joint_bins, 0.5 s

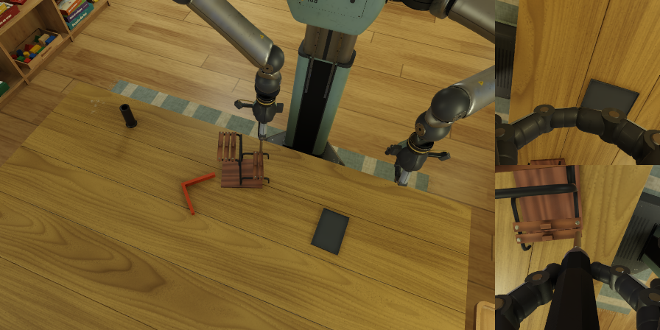R joints 104 18 -127 120 -57 -4 -14, 404 -101 205, 2 -4 -100, -94 -35 0, 21, tips 0 -21 144, 23 78 145, 0 17 145, -23 77 145. L joints 91 64 -99 113 -82 -3 -31, 454 344 261, -1 0 -100, 98 19 -1, 0, tips 0 7 128, 23 -88 141, 0 -4 130, -23 -80 144. Torso joints 860. Base. Camera 1106 123 1143, -50 -20 -85, -37 93 0

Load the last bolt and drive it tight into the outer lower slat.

128 128 128 128 128 128 128 13 128 128 128 128 128 128 128 128 128 128 128 128 128 128 128 128 128 128 128 0 128 128 128 128 128 128 128 128 128 128 128 128 128 128 128 128
